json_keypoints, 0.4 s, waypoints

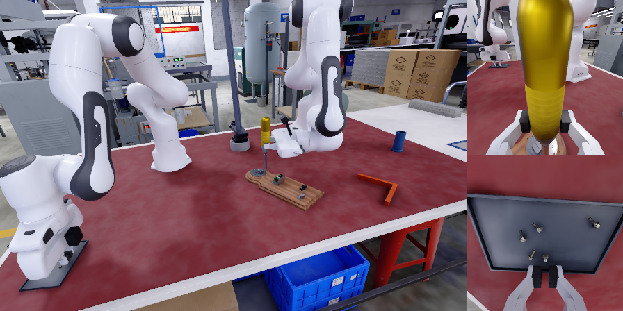R 539 -655 25, 0 0 -100, -99 14 0, 9. L 315 16 150, -26 -96 1, -96 26 0, 33. Camera 1099 -320 519, -87 22 -44, 28 96 -6
{"right": {"points": [539.0, -655.1, 145.4, 552.9, -656.7, 25.3, 524.7, -652.7, 25.4]}, "left": {"points": [346.7, 132.0, 148.6, 289.4, 23.2, 149.8, 341.0, 9.2, 149.6]}}

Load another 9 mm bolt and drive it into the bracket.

{"right": {"points": [538.8, -654.7, 138.8, 553.1, -656.0, 18.8, 524.1, -652.7, 18.8]}, "left": {"points": [346.8, 132.0, 149.1, 305.6, 18.8, 150.3, 324.9, 13.6, 150.2]}}
